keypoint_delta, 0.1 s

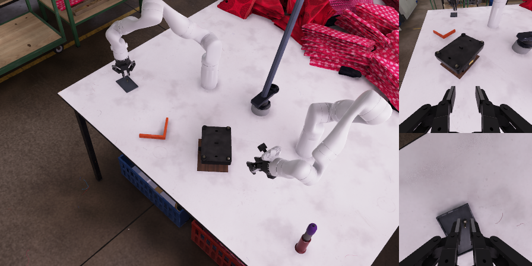R -360 1517 1634, 4 99 12, 96 -7 27, 15. L 280 1373 950, -44 67 60, 81 0 59, 37. Camera 1573, 3 78 63, 100 -3 0

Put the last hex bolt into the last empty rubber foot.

R501513497499501501499501501
